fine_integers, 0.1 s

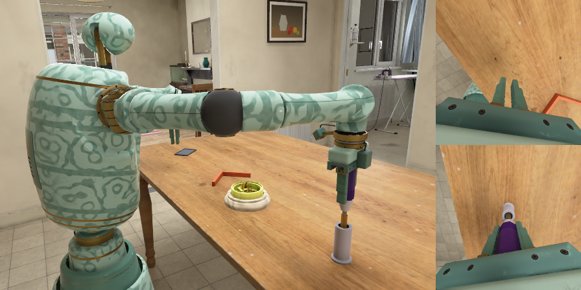R 485 -603 170, 0 0 -100, 97 26 0, 32. L 421 268 131, 0 0 -100, 77 -64 0, 13. Base. Camera -106 -1048 486, 48 84 -26, 86 -50 -4
48515,-60251,16977,19129,24903,-58,3216,42075,26822,13134,-28439,-13276,-51,1259,0,0,0

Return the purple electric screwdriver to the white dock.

48552,-60122,14017,19119,24880,-22,2231,42069,26858,13131,-28443,-13279,-58,1259,3,-3,-2
